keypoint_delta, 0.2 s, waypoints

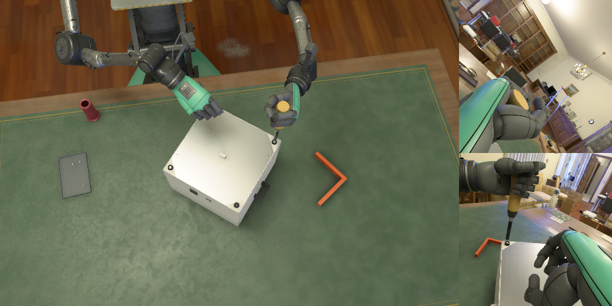R -37 1010 524, 49 87 2, 53 -28 -80, 3, tips 17 34 107, 18 60 108, 7 44 74, -10 40 66, -21 39 59. L 72 890 440, -92 -11 -38, -39 9 92, 0, tips 36 -63 103, 20 -36 70, 5 -34 69, -9 -33 63, -22 -32 59. Base. Camera 1296, 0 93 36, 100 0 0

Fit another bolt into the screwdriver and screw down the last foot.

R501500499497503504502500496t500500500i500500500m500500500r500500500l500500500 L499497500501499499501499499t498497498i501491487m500489492r499492492l499491489 B500500500
